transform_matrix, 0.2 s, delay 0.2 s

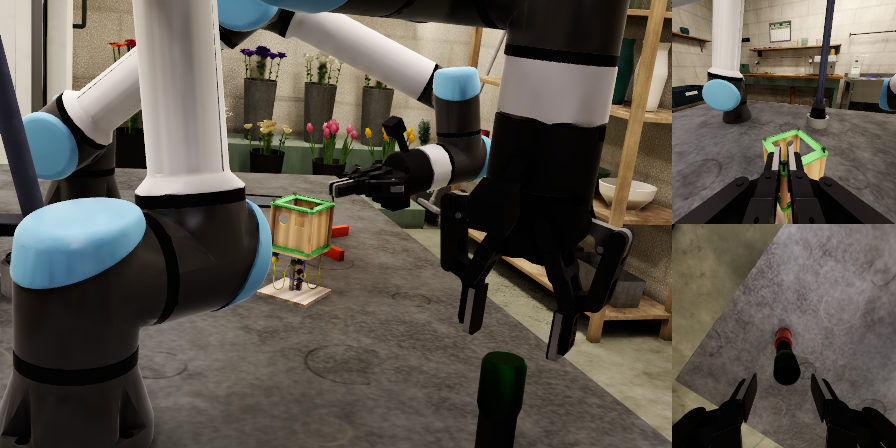R 370 -684 231, 0 0 -100, -64 77 0, 59. L 447 -21 172, -94 -31 -14, -32 95 0, 6. Camera 67 -1169 439, 30 92 -26, 95 -28 10
right matrix: -0.766 -0.643 -0.001 0.370 -0.643 0.766 0.003 -0.684 -0.002 0.003 -1.000 0.231; gripper: 0.059
left matrix: -0.137 -0.316 -0.939 0.447 -0.041 0.949 -0.313 -0.021 0.990 -0.005 -0.143 0.172; gripper: 0.006

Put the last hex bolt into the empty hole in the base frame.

right matrix: -0.766 -0.643 -0.001 0.371 -0.643 0.766 0.003 -0.684 -0.001 0.003 -1.000 0.231
left matrix: -0.136 -0.340 -0.931 0.446 -0.044 0.941 -0.337 -0.021 0.990 -0.005 -0.143 0.169; gripper: 0.000
